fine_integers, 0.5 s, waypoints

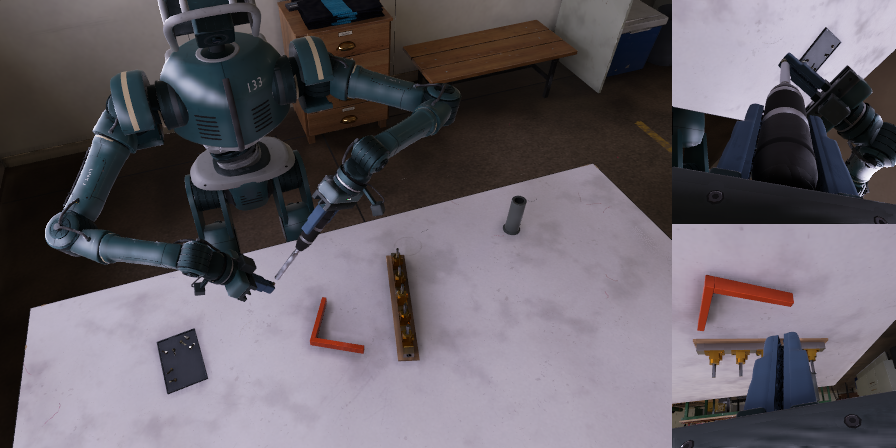R 426 -22 146, -4 63 -77, -99 -11 -4, 3. L 412 105 290, 3 -65 -76, 48 -66 58, 33. Base. Camera 1198 -37 1123, -67 17 -72, 29 96 -5
42621,-2220,14599,-19381,17012,6476,259,41184,10536,28992,23637,6149,-1827,3328,0,0,0

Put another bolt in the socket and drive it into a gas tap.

42665,-1333,16240,-19355,17047,6498,78,41164,10566,29107,23642,6171,-1861,0,0,26,0
